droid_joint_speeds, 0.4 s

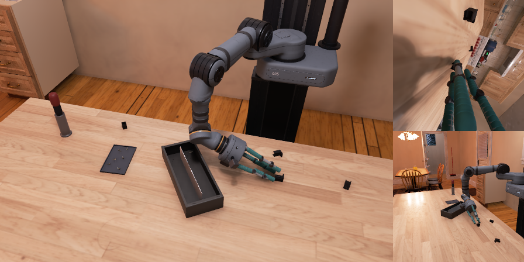R joints 50 -28 85 95 46 77 8, 459 26 30, 0 91 -42, -87 21 45, 30. Torso joints 781. Base. Camera 1293 -24 886, -74 -21 -64, -26 96 -1

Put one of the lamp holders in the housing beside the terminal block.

[-0.03, -0.02, 0.03, 0.02, 0.08, -0.02, -0.05, 0.76, 0.000, 0.000, 0.000, 0.000]
